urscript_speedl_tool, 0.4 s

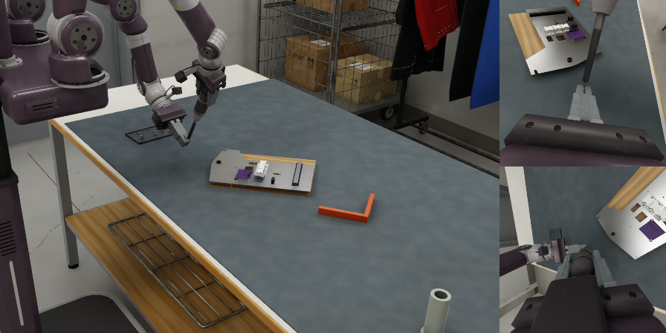R -110 605 1642, -11 83 54, 66 47 -59, 39. L -185 783 1715, 54 61 -58, -73 0 -69, 2. Base. Camera 845, 1 45 89, 100 -2 0

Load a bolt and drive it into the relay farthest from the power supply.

speedl(in_tool([-0.002, 0.000, 0.013, 0.00, 0.00, 0.00]), a=5) # right
rq_move(177) # right
speedl(in_tool([0.002, 0.001, -0.002, 0.00, 0.00, 0.00]), a=5) # left
rq_move(255) # left
set_base([0.000, 0.000, 0.000])
